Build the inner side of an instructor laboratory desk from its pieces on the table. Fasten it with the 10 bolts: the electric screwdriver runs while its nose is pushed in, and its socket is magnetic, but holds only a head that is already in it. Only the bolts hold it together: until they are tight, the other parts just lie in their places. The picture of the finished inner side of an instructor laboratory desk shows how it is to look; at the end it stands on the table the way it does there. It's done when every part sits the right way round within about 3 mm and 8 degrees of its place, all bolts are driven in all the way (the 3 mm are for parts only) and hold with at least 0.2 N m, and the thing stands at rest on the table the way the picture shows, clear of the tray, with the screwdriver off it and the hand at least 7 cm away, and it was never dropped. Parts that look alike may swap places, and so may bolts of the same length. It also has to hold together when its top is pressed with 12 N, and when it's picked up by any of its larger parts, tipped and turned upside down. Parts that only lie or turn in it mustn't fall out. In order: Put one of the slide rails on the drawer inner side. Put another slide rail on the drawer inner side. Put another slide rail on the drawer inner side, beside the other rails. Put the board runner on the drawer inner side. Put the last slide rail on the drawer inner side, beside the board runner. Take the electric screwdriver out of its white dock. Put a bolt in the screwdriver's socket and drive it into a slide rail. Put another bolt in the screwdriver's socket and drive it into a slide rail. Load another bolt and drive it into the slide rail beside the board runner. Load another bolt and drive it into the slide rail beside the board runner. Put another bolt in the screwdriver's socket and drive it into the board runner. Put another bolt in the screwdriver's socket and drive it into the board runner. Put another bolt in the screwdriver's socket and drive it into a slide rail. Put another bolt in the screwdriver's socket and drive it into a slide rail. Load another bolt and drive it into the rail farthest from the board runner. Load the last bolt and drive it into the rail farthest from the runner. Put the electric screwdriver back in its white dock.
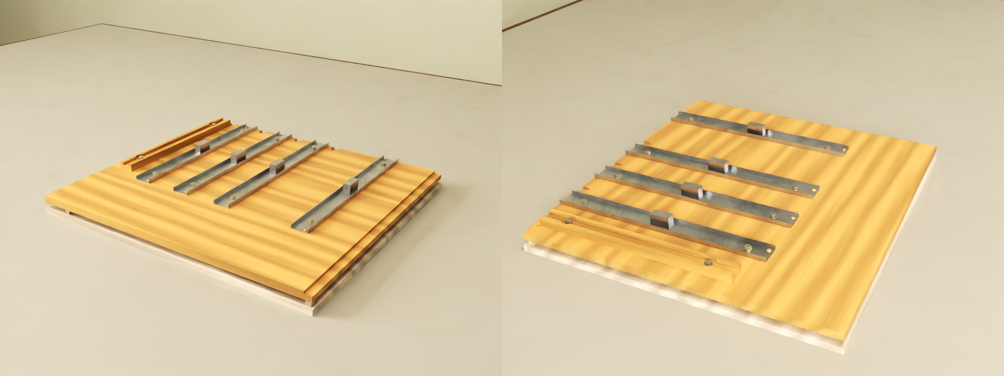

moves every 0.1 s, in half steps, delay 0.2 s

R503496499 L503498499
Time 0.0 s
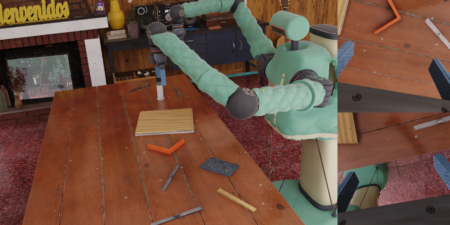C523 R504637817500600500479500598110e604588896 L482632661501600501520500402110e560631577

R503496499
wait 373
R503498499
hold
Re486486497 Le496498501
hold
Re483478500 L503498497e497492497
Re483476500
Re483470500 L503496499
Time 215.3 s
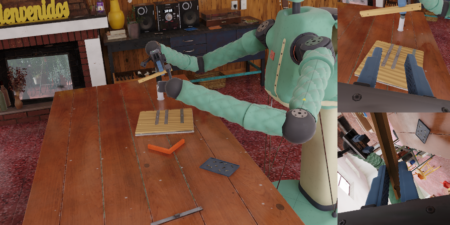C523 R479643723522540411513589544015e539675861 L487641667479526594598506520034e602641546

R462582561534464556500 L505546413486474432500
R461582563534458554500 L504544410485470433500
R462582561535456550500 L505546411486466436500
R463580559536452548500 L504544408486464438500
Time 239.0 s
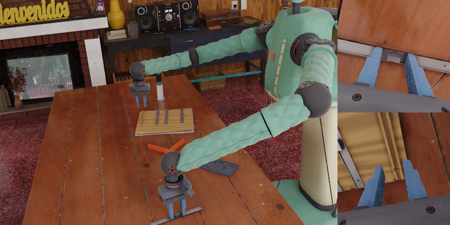C523 R444703765500600501400500501028e529660859 L493720536501600500408501460026e610615540

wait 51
R501496503500500500536 L501494503
R504492508500502500500 L501490503
R506486513500504500500 L501482503
R512474527500506500500 L503470503500502500500
R515460543500510500500 L502458507500504500500
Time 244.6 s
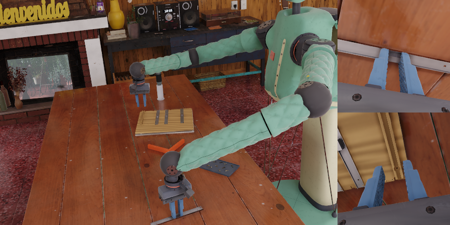C523 R445702765500600501400500502029e529660859 L493719536501600500408501461017e610615540

R518448557499514502500 L497452520500512500500e483484507
R522442565500514500500 L496456537500524500500
R524438572500516500500 L492466561500538500500
R524442570500518500500 L490484579500552500500
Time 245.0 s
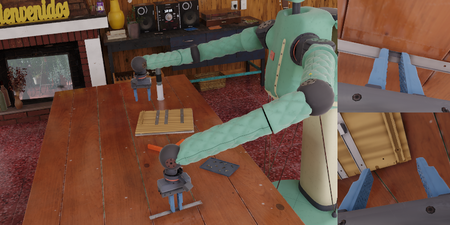C523 R447695773500600501400500509064e533656866 L492712538501600500406501465017e612612539

R524438570500518500500 L483488592500560500500
R523434574498518499500 L483492598500564500500e453496520
R526438577498518499500 L484494600500566500500
R529442580500518500500 L486492601499566502500
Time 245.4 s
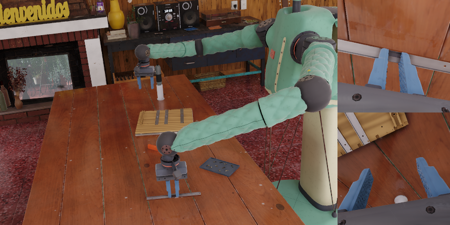C523 R452682788499600501402499521064e540649877 L490708554501600500400501500017e609610540

R529446582501518498500 L486492601499566502500
R527446586501520498500 L484494600502566501500e444500527
R527454586500518500500 L483496598502566501500
R527458586500518500500 L483494598500566500500
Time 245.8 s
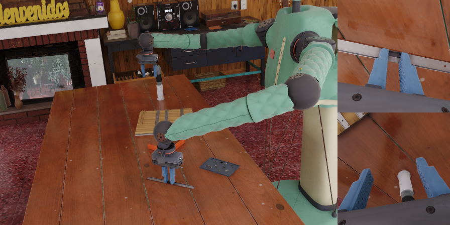C523 R458669805500600500406500535064e550641888 L486707575500600499413500549017e601609543

R529460588500518500500 L484494600500566500500
R530464584500516500500 L483494598502564501500e436500537
R528466573500516500500 L486496597502566501500
R522470558500514500500 L486494595499566502500
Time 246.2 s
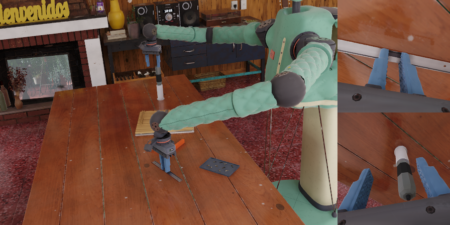C523 R463660824500600500412500547064e562635898 L482707597500600499447501585017e591609549

R516480539500508500500 L485498592499564502500
R510484525500504500500 L483496598502566501500e434504549
R507492511e492504497 L486496597502566501500
L486492597500566500500
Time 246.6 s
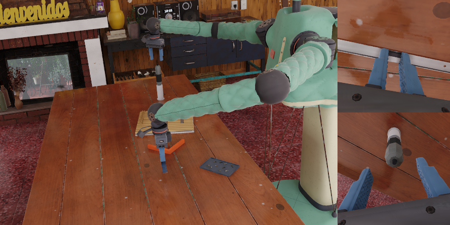C523 R468655838500600500417500556064e572628905 L478706618499600499494500600017e580608556

L486490597500566500500
L488496595502566501500
L486496595501566503500
L484496594501564503500e438508563
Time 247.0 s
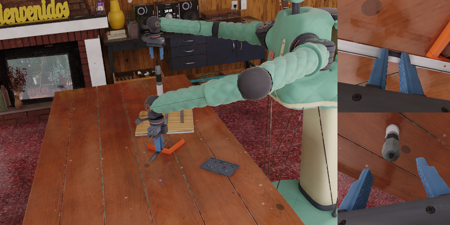C523 R468654839500600500417500556064e573628906 L474706639499600500543500590017e568608566

L485498598500566500500
R503496499 L486496595500566500500
L486496595501566503500
L485494598501566503500e442512575
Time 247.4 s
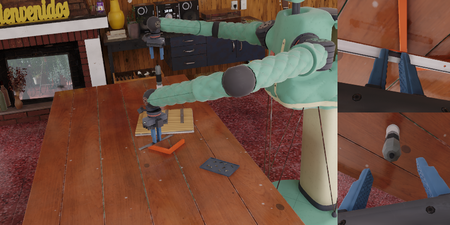C523 R468654839500600500417500556064e573628906 L469705661499600501581500558017e556608577

L485494598499566502500
L485494598500566500500
L485496598500566500500
L486494597502566501500
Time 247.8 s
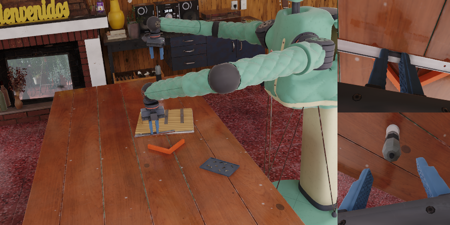C523 R468654839500600500417500556064e573627906 L466705682499600501599501512017e546609591

L485494598501568503500e454516590
Re486514491 L486494597499566502500
L486492597500566500500
L484490594502566501500
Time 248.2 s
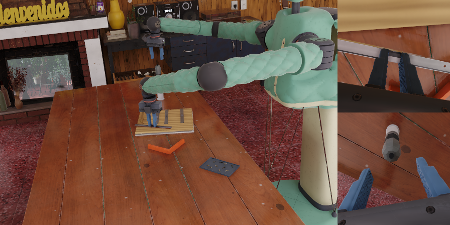C523 R468654839500600500417500556064e573628906 L462705704500600502593501463017e536612607

L488498595502568501500
L486492597501566503500
L486494597499566502500
L485496592499566502500
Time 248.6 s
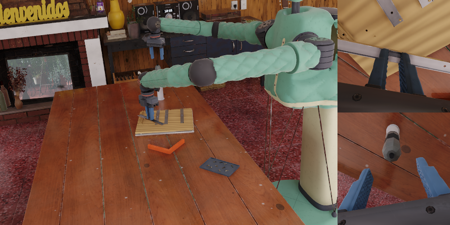C523 R468654839500600500417500556064e573628905 L458704725501600502563501422017e529613625

L485498586499560502500
L488502578502552501500
L493508557502538501500
L497514533499524502500
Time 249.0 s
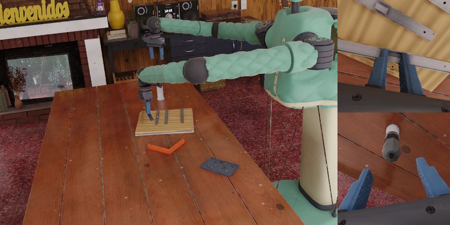C523 R468654839500600500417500556064e572628905 L454704746501600501520500402017e524617643

L500512513499512502500
L501506503
L503502499
L502500501
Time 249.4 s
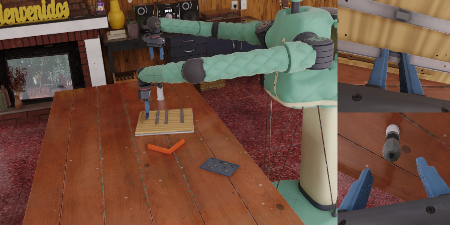C523 R468654839500600500417500556064e572628905 L453707755501600500499500400017e523620652

hold
L503496499500502500500
hold
hold
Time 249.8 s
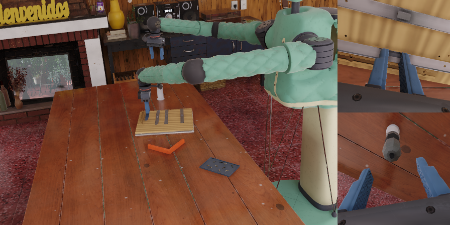C523 R468654839500600500417500556064e572628905 L453708755501600501499501400017e523620653

hold
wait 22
L503500499
L503504499
L503512499
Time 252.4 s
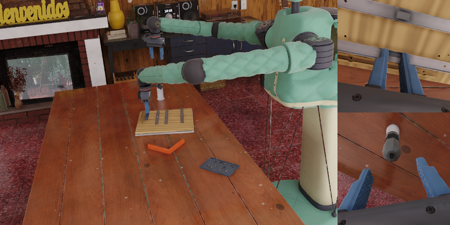C523 R468654839500600500417500556064e572628905 L453708755501600501498501400017e523620652

L504516499
L505518498
L503514497
L503508497
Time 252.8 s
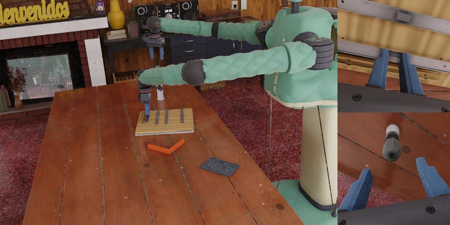C523 R468654839500600500417500556064e572628905 L453711755501600501498501400017e523622653

L503502499
L503498499499498502500
hold
hold
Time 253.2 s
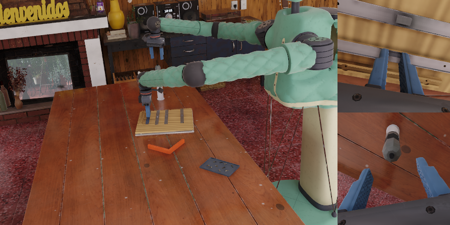C523 R468654839500600500417500556064e572628905 L453714755501600501498501400017e523624653

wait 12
L503498499
hold
L503500499
L501500498
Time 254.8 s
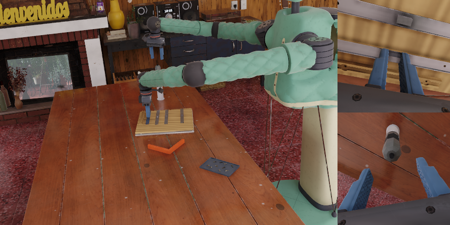C523 R468654839500600500417500556064e572628905 L453714755500600500499500400017e523624653

L501502498
hold
L503502497
hold
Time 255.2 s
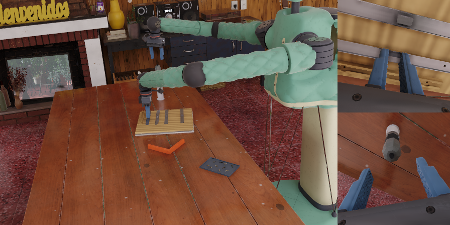C523 R468654839500600500417500556064e572628905 L453715755500600500499500400017e523624653

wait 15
L504500499
hold
hold
hold
hold
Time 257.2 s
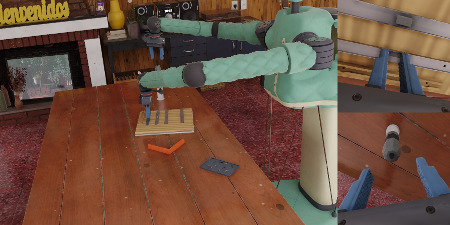C523 R468654839500600500417500556064e572628905 L453715755500600500499500400017e523624653

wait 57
L503498499
hold
hold
L503496499
L503496499502500501514
L503496499502500501513
hold
hold
hold
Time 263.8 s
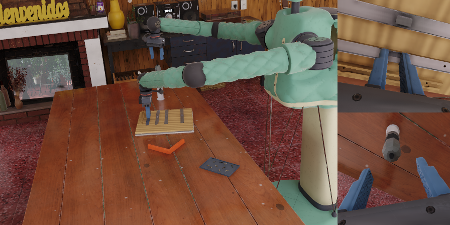C523 R468654839500600500417500556064e572628905 L453715755500600501499501400027e523624653

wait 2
L503490499
L503480499
L503466499
L503452499
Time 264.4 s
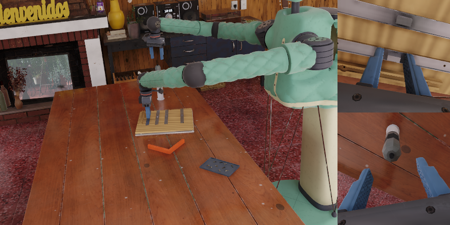C523 R468654839500600500417500556064e572628905 L453714755500600501499501400030e523624653

L503448499
L503454499
L503466499
L503478499
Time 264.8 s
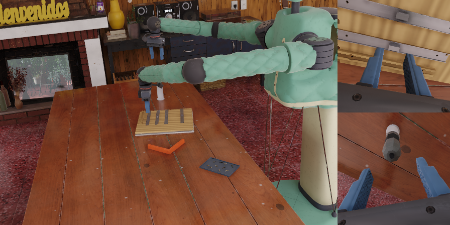C523 R468654839500600500417500556064e572628905 L453705755500600501499501400030e523620651

L503488499
hold
hold
hold
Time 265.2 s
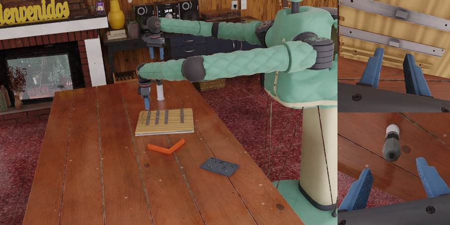C523 R468654839500600500417500556064e572628905 L453701755500600501499501400030e523617651

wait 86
R503498499 L504496495
R503504497 L512496483
R505514498 L523496465500498500500
R506528496 L534496444500496500500
R504542495 L544498427500494500500
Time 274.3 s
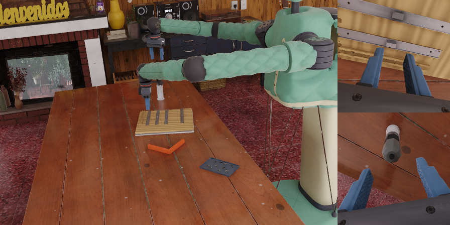C523 R468656839500600500417500556064e572628905 L455701753500600501499501400030e524617649

R502550494 L550498416500492500500e517492427
R503556497e497516497 L554498413500492500500
R503558499 L552496416501494498500e522498425
R502552501 L550494416499494497500
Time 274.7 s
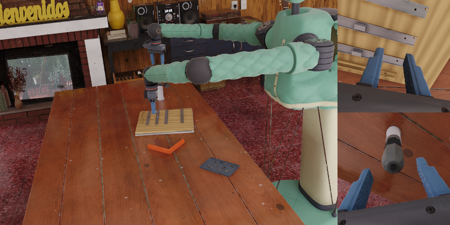C523 R469666838500600500417500556064e574631906 L464702737499600501504501400030e527614632

R504552499 L554504411499492497500
R503536499 L552500416500492500500
R503524499 L551498414500492500500
R503512499 L552498416500494500500
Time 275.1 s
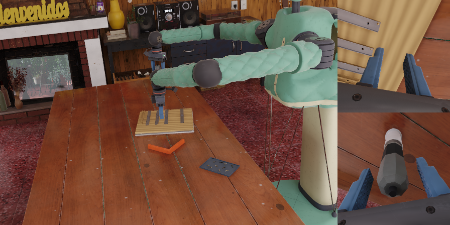C523 R469678839500600500417500556064e576631907 L475702719500600501509501400030e533611613

R503504499 L553496415501494498500e538494433
R503500499500498500460e487514494 L555498413499492497500
R503496499500498500460 L555498413498492499500e546498433
R503498499500500500460 L555502415500492500479
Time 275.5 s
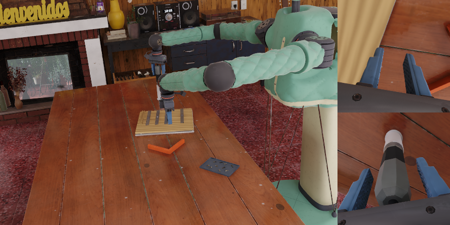C523 R469681839500600500417500556064e576631907 L486702700500600501514501401030e543609595

R500492500499502502460 L550490416500492500500
R503496499500500500463 L554496413499494497500e555498434
Re486504491 L553500415501494498500
L551500414500492500500e561500439
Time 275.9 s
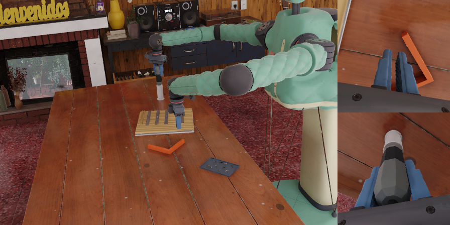C523 R469681839499600500417500556034e576633907 L498702682500600501520501402008e556608578

L554502411500492500500
R503498499500500500500 L551494414500494500500
L554500413499492497500
L553498415499492497500e572500451
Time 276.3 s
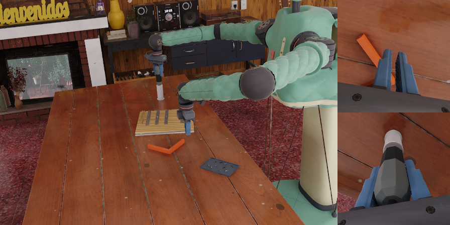C523 R469681839500600500417500555034e576631907 L509702663500600501525501403008e571607562

Re486514493 L552498418500494500500
L552496416500494500500
L551496414500492500500
L554502411498492499500
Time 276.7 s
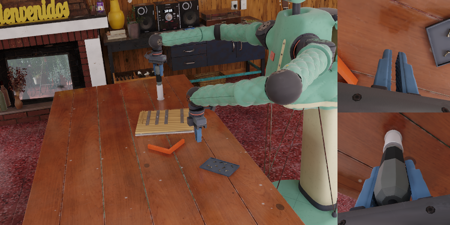C523 R469681839499600500417499555034e576633907 L520702645500600501530501405008e590608550

L553500415498492499500e587506462
L550498416500492500500
L550500416500494500500
L548506423501494498500
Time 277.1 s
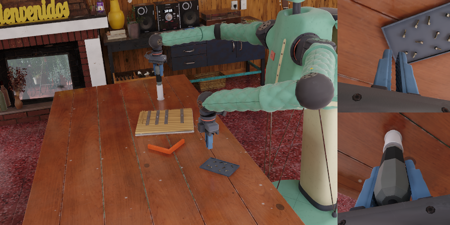C523 R469681839499600500417499555034e576632907 L531702627500600501536501407008e611609539

L534510444e551506488
L523514465498496499500
L510512484
L504508495500500500500
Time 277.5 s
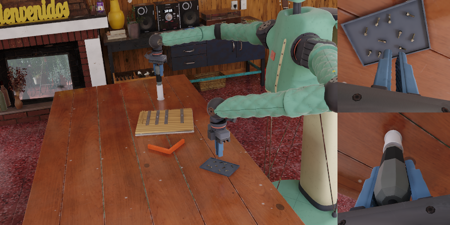C523 R469681839499600500417499555034e576632907 L539704613501600501539501408008e630611534

L502504501
hold
hold
hold
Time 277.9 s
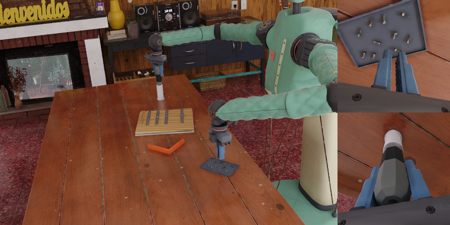C523 R469681839499600500417499555034e576632907 L540706612501600501540501408008e632612533

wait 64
L503500499
L503506499
L504514501500502500500
L504522501500506500500
L506530502500506500500
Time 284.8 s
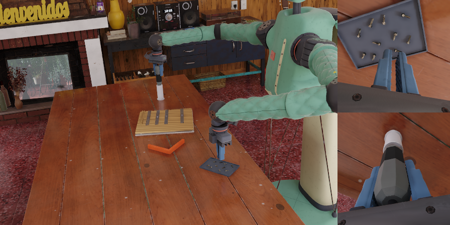C523 R469681839499600500417499555034e576632907 L540707612501600501540501408008e632612533

L506532502500504500500
L506528502500504500500
L506524502
L504518501499502502500
